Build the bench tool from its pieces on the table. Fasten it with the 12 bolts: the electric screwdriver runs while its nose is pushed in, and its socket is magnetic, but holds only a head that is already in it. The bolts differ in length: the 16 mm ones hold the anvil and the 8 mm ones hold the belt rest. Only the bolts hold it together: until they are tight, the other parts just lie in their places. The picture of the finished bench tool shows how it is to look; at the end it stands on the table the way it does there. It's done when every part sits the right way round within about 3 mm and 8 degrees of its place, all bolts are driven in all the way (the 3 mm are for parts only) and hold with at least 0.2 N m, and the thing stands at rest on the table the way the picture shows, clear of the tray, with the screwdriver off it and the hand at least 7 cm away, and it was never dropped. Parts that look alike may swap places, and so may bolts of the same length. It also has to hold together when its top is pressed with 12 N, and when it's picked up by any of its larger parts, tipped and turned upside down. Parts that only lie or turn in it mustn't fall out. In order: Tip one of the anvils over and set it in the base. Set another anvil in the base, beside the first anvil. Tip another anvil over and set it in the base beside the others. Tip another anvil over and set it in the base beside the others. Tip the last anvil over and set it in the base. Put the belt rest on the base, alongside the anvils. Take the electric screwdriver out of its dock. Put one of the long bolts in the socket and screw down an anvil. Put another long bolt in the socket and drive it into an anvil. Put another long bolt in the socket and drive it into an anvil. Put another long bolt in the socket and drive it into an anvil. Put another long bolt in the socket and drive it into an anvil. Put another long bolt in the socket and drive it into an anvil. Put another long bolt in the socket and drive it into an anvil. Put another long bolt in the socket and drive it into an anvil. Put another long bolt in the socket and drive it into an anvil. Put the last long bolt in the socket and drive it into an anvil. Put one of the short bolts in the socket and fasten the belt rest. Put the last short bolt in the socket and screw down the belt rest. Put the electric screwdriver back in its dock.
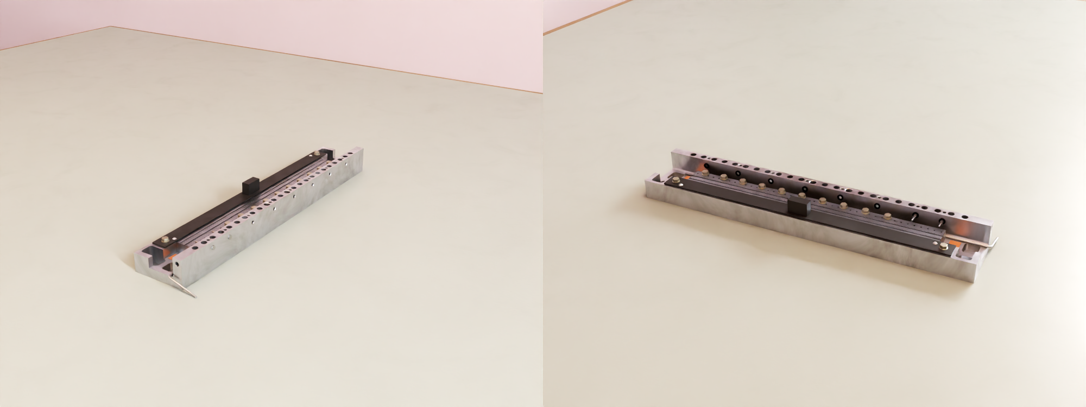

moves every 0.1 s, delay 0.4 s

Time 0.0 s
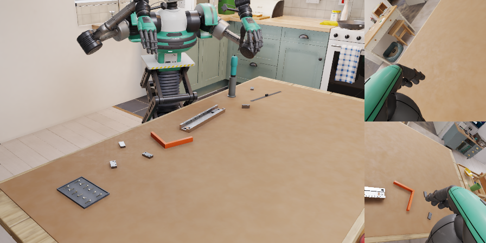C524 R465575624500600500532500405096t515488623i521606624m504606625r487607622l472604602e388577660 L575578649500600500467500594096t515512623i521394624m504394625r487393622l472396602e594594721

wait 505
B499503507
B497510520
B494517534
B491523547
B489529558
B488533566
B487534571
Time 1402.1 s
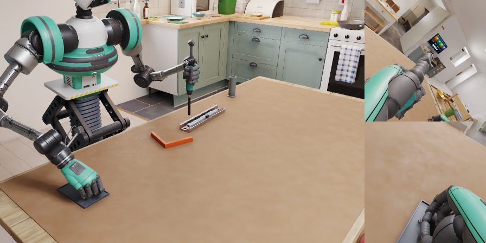C524 R430660473516597520583498445000t518540607i519552609m506545563r490543556l478542551e332602523 L497592586433499426426501567000t565404579i521455580m505457581r489464577l471450577e450626687

Rt500497500m500499507r500497504l501498503
Rt500499500i500503500m500498507r500498507l501498505
Rm500500506l500500504
Ri500499499m500500505r500500504l500500503
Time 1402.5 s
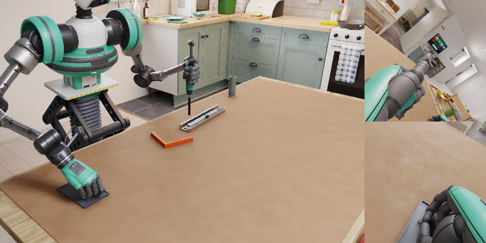C524 R430660473516597520583498445000t518536607i519556609m506544564r490543556l478541552e332602523 L497592586433499426426501567000t565404579i521455580m505457581r489464577l471450577e450626687

hold
Rr500500502l500500502
Rr500500502
Rl500500501
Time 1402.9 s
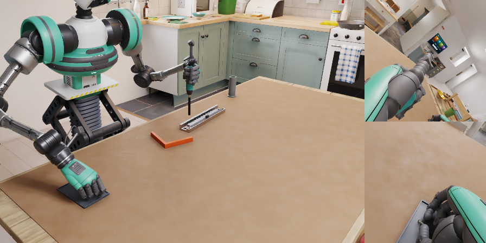C524 R430660473516597520583498445001t518535607i519559609m506543571r490540563l478540557e332602523 L497592586433499426426501567000t565404579i521455580m505457581r489464577l471450577e450626687

Rl501499501
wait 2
R500497500
R500493500
R500489500
R499486500
R499488500
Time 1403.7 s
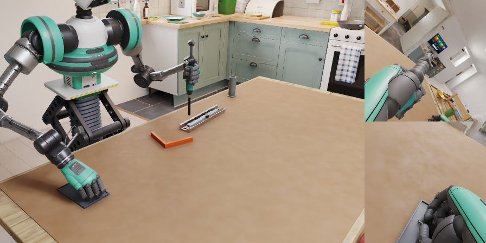C524 R430660473516597520583498445001t518535607i518558608m507543574r490540566l479539560e332602522 L497592586433499426426501567000t565404579i521455580m505457581r489464577l471450577e450627687

hold
hold
hold
hold
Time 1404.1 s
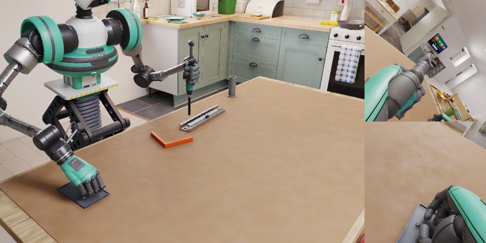C524 R429655473516597520583498445001t518535607i518558608m507543574r490540566l479539560e331600522 L497592586433499426426501567000t565404579i521455580m505457581r489464577l471450577e450626687

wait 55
R500501501500499499500
R500504501500497498500
R501505501499496498500
R501504501499497498500
R501504502499497498500
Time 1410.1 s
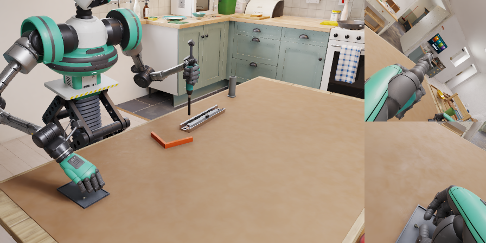C524 R429655473516597520584497445001t518535607i518558608m507543574r490540566l479539560e331600522 L497592586433499426426501567000t565404579i521455580m505457581r489464577l471450577e450626687

R500504502499496499500
R500504501
R501504500500499499500
R500504500
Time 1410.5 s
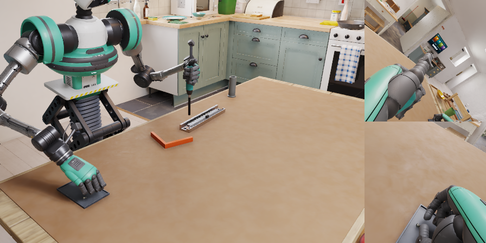C524 R430657474518596520586494450001t518535607i518558608m507543574r490540566l479539560e331602522 L497592586433499426426501567000t565404579i521455580m505457581r489464577l471450577e450626687

R499503500
R499503501
R499503501
R500504501
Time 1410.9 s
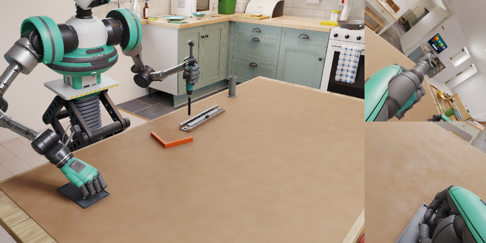C524 R430659474518596520587493452001t518535607i518558608m507543574r490540566l479539560e332603523 L497592586433499426426501567000t565404579i521455580m505457581r489464577l471450577e450626687

R500504500
R500499500t499500500
R500499500
hold
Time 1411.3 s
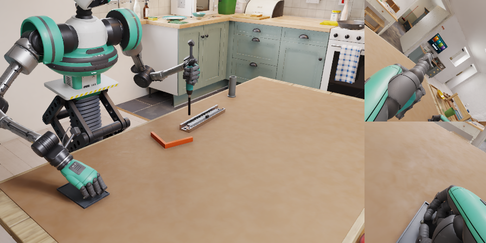C524 R430660474519596520587493452000t518536606i518558608m507543574r490540566l479539560e332603523 L497592587433499426426501567000t565404579i521455580m505457581r489464577l471450577e450626687

hold
hold
hold
hold
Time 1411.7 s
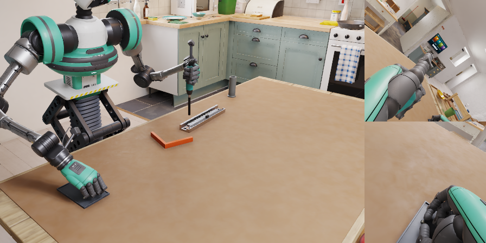C524 R430660474518596520587493452000t517536606i518558608m507543574r490540566l479539560e332603523 L497592586433499426426500567000t565404579i521455580m505457581r489464577l471450577e450627687

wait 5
R500501500
hold
Rt500504500i500495500
hold
Ri501495500
R500501500t500502501i501496500
Rt500502501
Rt500500501i500499500
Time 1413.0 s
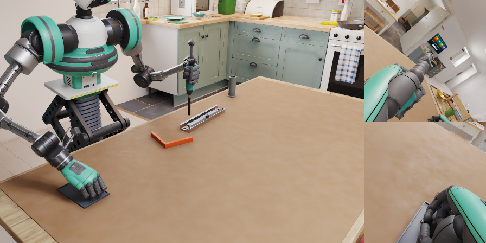C524 R430660474519596520587493452000t517539606i519554608m507543574r490540566l479539560e332603523 L497592587433499426426501567000t565404579i521455580m505457581r489464577l471450577e450626687

Rt500500499i500497498m500500499r500500499l500500499
Rm500500497r500500497l500500498
Rt500502499l500500497
R499500501m500500497r500500497
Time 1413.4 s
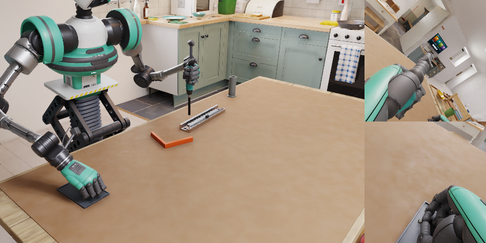C524 R430660474519596520587493452000t518540606i519553609m507543574r490540566l479539560e332603523 L497592587433499426426501567000t565404579i521455580m505457581r489464577l471450577e450626687

Rr500501498l500501498
R500501500m500501498r500501498
R500501500l500501499
Rm500500499
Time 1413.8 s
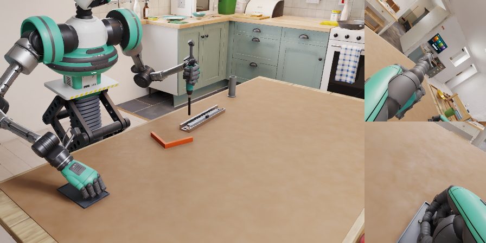C524 R430660474519596520587493452000t517539606i519552608m507543571r490540563l479539557e332603523 L497592587433499426426501567000t565404579i521455580m505457581r489464577l471450577e450627687

hold
hold
hold
hold
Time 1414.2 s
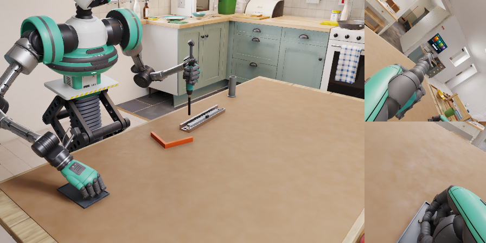C524 R430660474519596520587493452000t517540606i519552608m507544569r490541561l479540555e332603523 L497592587433499426426501567000t565404579i521455580m505457581r489464577l471450577e450626687

hold
hold
hold
hold
hold
Re504512508
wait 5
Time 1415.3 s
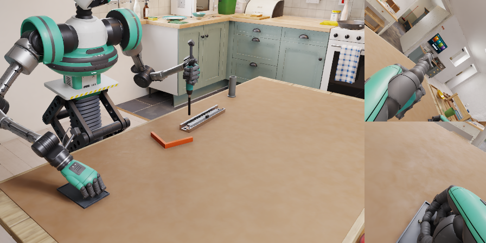C524 R430660474519596520587493452000t517540606i519552608m507544569r490541561l479540555e333606525 L497592587433499426426501567000t565404579i521455580m505457581r489464577l471450577e450627687

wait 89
Rt500502499
hold
hold
hold
hold
hold
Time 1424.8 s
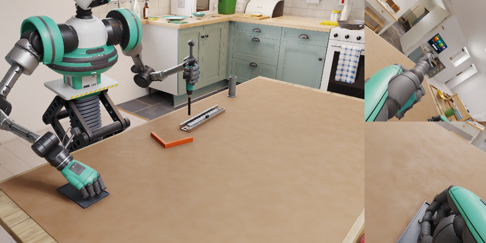C524 R430660474519596520587493452000t517540606i519552608m507544569r490541561l479540555e333606525 L497592587433499426426501567000t565404579i521455580m505457581r489464577l471450577e450627687

R500500500
hold
R501499501
R501499502
R501499502
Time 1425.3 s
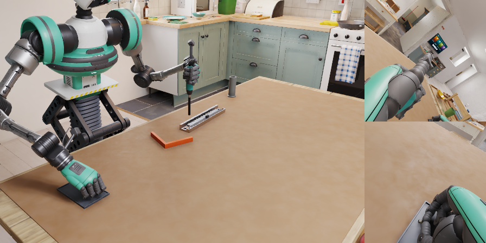C524 R430660474519596520587493452000t517540606i519552608m507544569r490541561l479540555e333606525 L497592587433499426426501567000t565404579i521455580m505457581r489464577l471450577e450627687

R501499502
R501499502
R501499502t501503499
R500500502
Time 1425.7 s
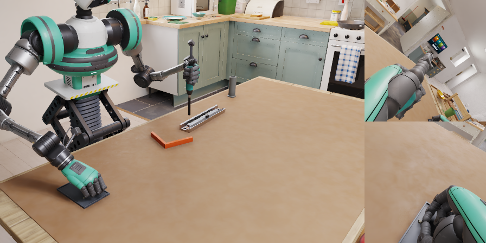C524 R431660475518596520587493452000t517540606i519552608m507544569r490541561l479540555e333606525 L497592586433499426426501567000t565404579i521455580m505457581r489464577l471450577e450627687

R500500502
Ri500498499
hold
hold
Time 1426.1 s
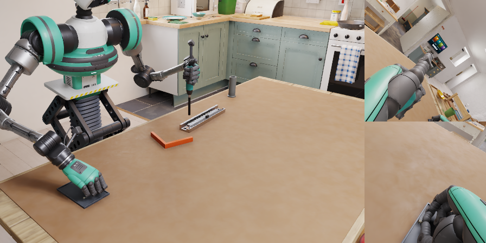C524 R431660476518596520587493452000t517540606i519552608m507544569r490541561l479540555e333606525 L497592586433499426426501567000t565404579i521455580m505457581r489464577l471450577e450627687

hold
hold
hold
hold
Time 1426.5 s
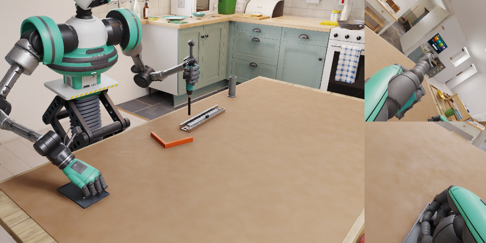C524 R431660476519596520587493452000t517540606i519553609m507544569r490541561l479540555e333606525 L497592586433499426426501567000t565404579i521455580m505457581r489464577l471450577e450627687

hold
hold
hold
hold
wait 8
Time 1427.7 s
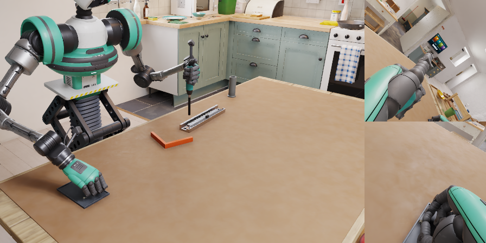C524 R431660476519596520587493452000t518540606i519553609m507544569r490541561l479540555e333606525 L497592586433499426426501567000t565404579i521455580m505457581r489464577l471450577e450627687

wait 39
Ri501497499
hold
hold
Rt500502498
hold
hold
hold
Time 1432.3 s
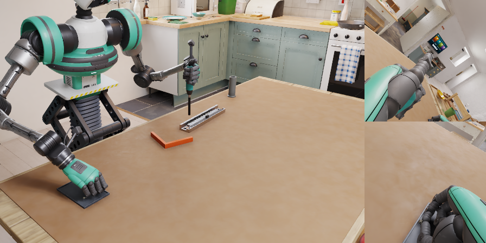C524 R431660476519596520587493452000t518540606i520552609m507544569r490541561l479540555e333606525 L497592586433499426426501567000t565404579i521455580m505457581r489464577l471450577e450627687

Rt500505497i500496497
Rt501510495i501491494m500500499r500500499
Rt502514492i503486489m500500498r500501498l500500498
Rt503515491i503485489m500500497r500501497
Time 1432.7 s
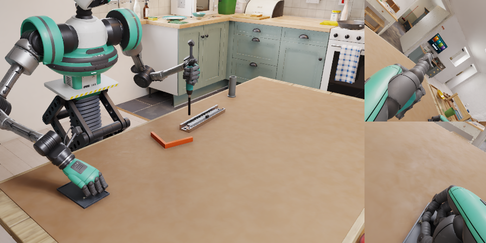C524 R431660476519596520587493452000t517539605i520552609m507544568r490541561l479540555e333606525 L497592586433499426426501567000t565404579i521455580m505457581r489464577l471450577e450627687

Rt503515491m500500497l500501498
Rr500501497l500501498
Rt503513492i503487491m500501498
Rt503510495i502490494
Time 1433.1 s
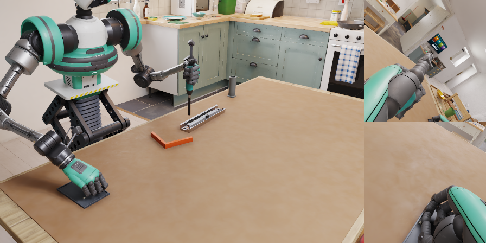C524 R431660476519596520587493452000t517541605i520550607m507544566r490542559l478540554e333606525 L497592586433499426426501567000t565404579i521455580m505457581r489464577l471450577e450627687

Rt502507497i501492496m500500501r500500501l500500501
Rt502504498i501495497m500500502r500499502l501499502
Rt501503499i500497498m500499504r500499503l501499503
Rt501504498i499496497r500499503
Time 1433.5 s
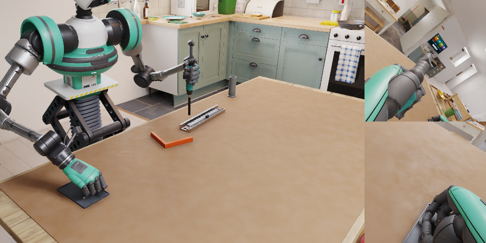C524 R431660476519596520587493452000t516541605i519550607m507545564r490543557l478541552e333606525 L497592586433499426426501567000t565404579i521455580m505457581r489464577l471450577e450627687

Rt501505498
Rt501506498i501494497m500500501
Rt501506497i501494496
Rt502507497i502493496
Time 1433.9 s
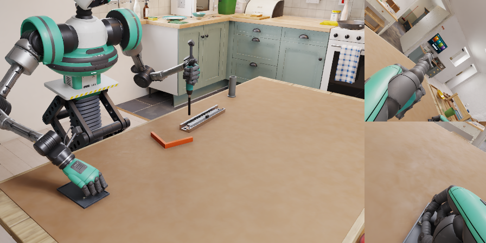C524 R431660476519596520587493452000t517541605i519551608m507544567r490541560l479540554e333606525 L497592586433499426426501567000t565404579i521455580m505457581r489464577l471450577e450627687

Rt502507496i502493495
Rt502508496i501492495m500500499r500500499
Rl500500499
Rt502509495i499492494
Ri502491494m500501499
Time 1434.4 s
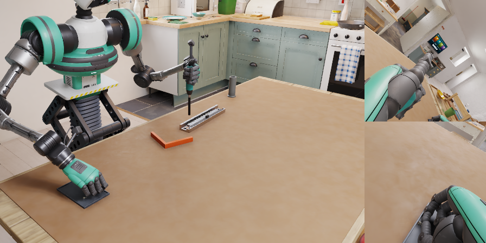C524 R431660476519596520587493452000t517541606i523550608m507543568r490541561l479540555e333606525 L497592586433499426426501567000t565404579i521455580m505457581r489464577l471450577e450627687

Rt502510494i502490493r500501499
Rt503511494l500500499
Ri502489493m500500499
Rt503512493i502489492r499500499
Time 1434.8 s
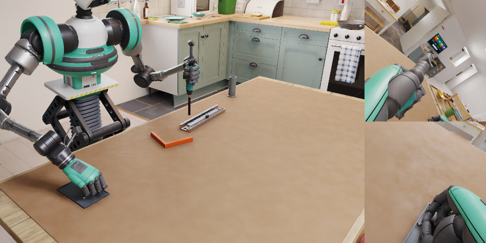C524 R431660476519596520587493452000t517541605i520550608m507544566r490542559l479540553e333606525 L497592586433499426426501567000t565404579i521455580m505457581r489464577l471450577e450627687

Ri503488492m500500499l500501499
Rt503513492i503488491m500500499r500500499
Ri503487491r500501499
Rt503514491i503487490m500500499r500501499
Rt503515491i503486490m500500499l500500499
Ri503486489r500500499
Rt503516490i503485489m500501499r500500499
Rr500500499
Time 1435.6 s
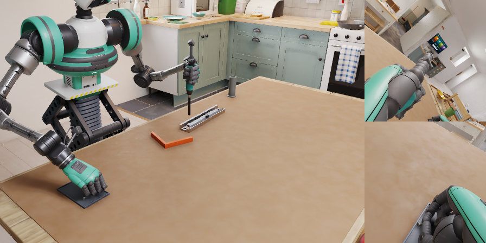C524 R431660476519596520587493452000t516542606i520551608m507544564r490543557l478541552e333606525 L497592586433499426426501567000t565404579i521455580m505457581r489464577l471450577e450627687

Rm500500499
hold
hold
Rr500501499
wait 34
R500499500t503513492i502488491m500500501r500499501l500500501
R500498500t502504497i501497496m499499505r500500503l500500503
R500496500t501496500i499506499m499500506r500498508l501498507
R500493501t501494501i499508500m500499508r500498505
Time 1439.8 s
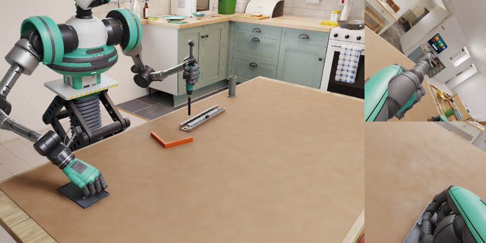C524 R431660476519596520587493452000t516542606i520551608m507545563r490543556l478541551e333606525 L497592586433499426426501567000t565404579i521455580m505457581r489464577l471450577e450627687

R498491498i499506501m500500506r500499503
R496489494i499503501m500500502r500500502l500500502
R497492494m500500502
Rt500499500r500500502
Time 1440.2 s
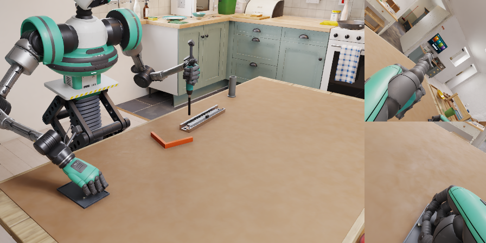C524 R431658476519596520587493452000t517539605i519556607m506544570r490541563l479539557e332606525 L497592586433499426426501567000t565404579i521455580m505457581r489464577l471450577e450627687

hold
R500499500r500499501
Rr500499501
hold
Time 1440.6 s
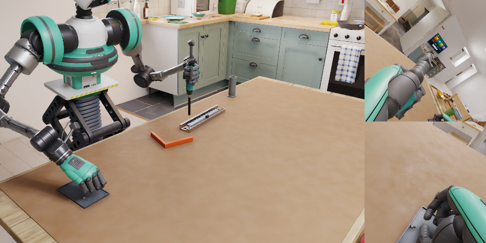C524 R430655474519596520587493452001t518535606i518559608m506543574r490541565l478539559e332605524 L497592586433499426426501567000t565404579i521455580m505457581r489464577l471450577e450627687

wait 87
R500500501500501500500
R500502502500503501500
R500503503500505501500
R500503504500505501500
R500502504501506501500
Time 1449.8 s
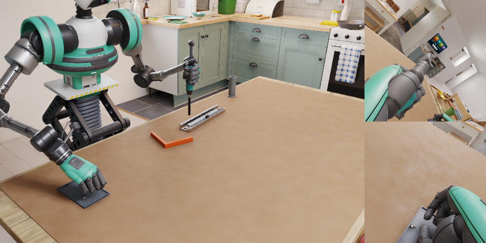C524 R430655474519596520587493452001t518535606i518559608m506543574r490540566l479539559e332605524 L497592586433499426426501567000t565404579i521455580m505457581r489464577l471450577e450627687

R500503505501506501500
R500503504500506501500
R500503503
R500503501500501500500
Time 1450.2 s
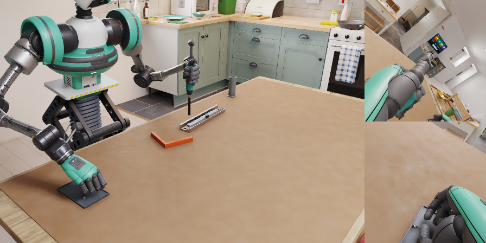C524 R430657475519596519583495445001t518535606i518559608m506543574r490540566l479539559e331605525 L497592586433499426426501567000t565404579i521455580m505457581r489464577l471450577e450627687

R500503501
R501503500
R500503500
R500503500
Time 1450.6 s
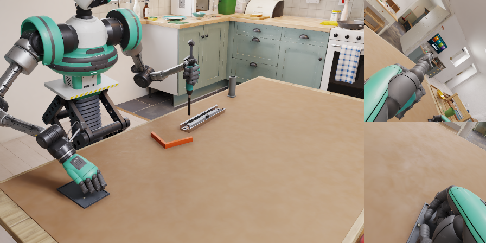C524 R430658477519597518580496440001t518535606i518559608m506543574r490540566l479539559e330605526 L497592586433499426426501567000t565404579i521455580m505457581r489464577l471450577e450627687

R500503500
R500502500
hold
R500500500
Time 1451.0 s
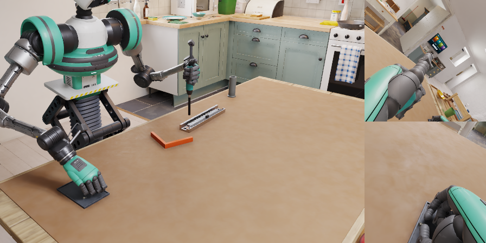C524 R430659477519597518580496440001t518535606i518559608m506543574r490540566l479539559e330606526 L497592586433499426426501567000t565404579i521455580m505457581r489464577l471450577e450627687

hold
hold
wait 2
Rt499500501
hold
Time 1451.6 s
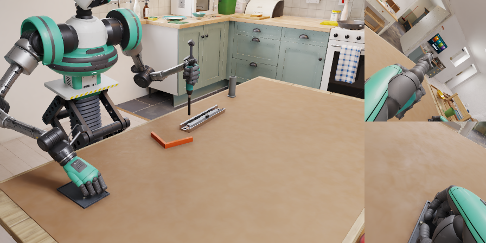C524 R431660477519596518580496440001t517535606i518559608m506543574r490540566l479539559e331606526 L497592587433499426426501567000t565404579i521455580m505457581r489464577l471450577e450627687

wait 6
Rt500503500i500496500
Rt500504500i501495500
Ri501495500
Rt500502500i501495500
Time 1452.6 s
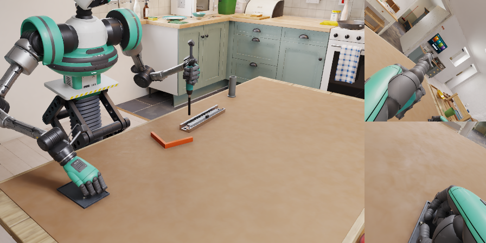C524 R431660477519597518580496440001t517536606i518559608m506543574r490540566l479539559e331606526 L497592587433499426426501567000t565404579i521455580m505457581r489464577l471450577e450627687

Rt500503500
R500501501t500503500
Rt500501499i500498498m500500499r500500499
Rm500500497r500500497l500500498
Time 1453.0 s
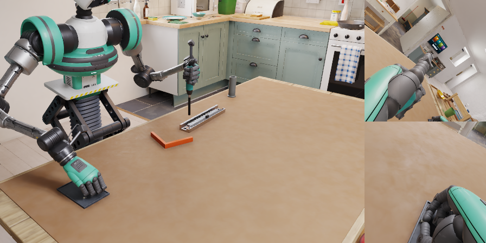C524 R430660477519597518580496440000t518539606i519554608m506543574r490540566l479539559e331606526 L497592586433499426426501567000t565404579i521455580m505457581r489464577l471450577e450627687

hold
Rm500500497r500500497l501500497
Rm500500497r500501498
Rr500501498l500501498
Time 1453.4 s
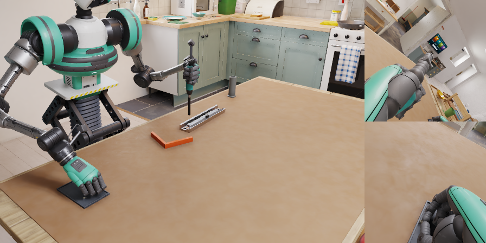C524 R430660477519597518580496440000t517540606i519553608m506544573r490540565l478539559e331606526 L497592586433499426426501567000t565404579i521455580m505457581r489464577l471450577e450627687

hold
hold
hold
hold
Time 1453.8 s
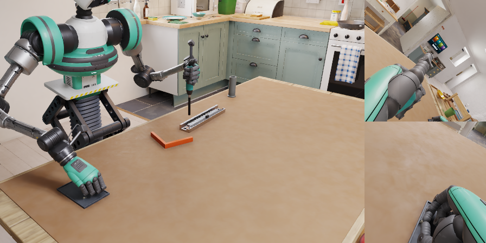C524 R430660477519597518580496440000t517540606i519552608m507544569r490541562l479540556e331606526 L497592587433499426426501567000t565404579i521455580m505457581r489464577l471450577e450627687

hold
Rm500500499
hold
Re501504503
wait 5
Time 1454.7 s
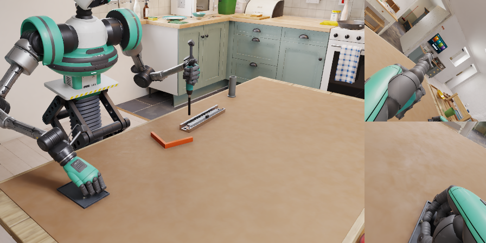C524 R430660477519596518580496440000t517539606i519552608m507544568r490541561l478540555e331607527 L497592586433499426426501567000t565404579i521455580m505457581r489464577l471450577e450627687

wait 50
Rt501505498i501494497
R500501500t502510494i502489493r500500499l500500499
Rt503515490i504485489m500501498r500501498l500500498
Ri503485489m500500497r500501497l500501498
Rt502516490m500500497l500501498
Rm500500497r500501498l500501498
